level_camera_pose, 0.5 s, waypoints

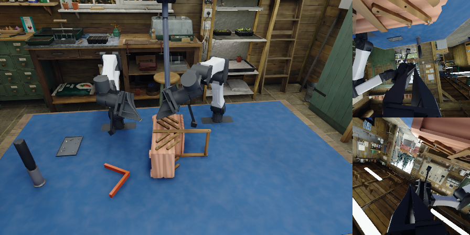R -141 474 699, 92 2 -38, 32 52 79, 1. L -56 470 711, -90 44 -6, -9 -31 -95, 15. Camera 744, 1 55 83, 100 -2 0
R465618425592502462532552579001 L486618428410544494491469405015

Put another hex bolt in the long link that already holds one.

R470615428595498470526557578000 L481613429405531509475447419015
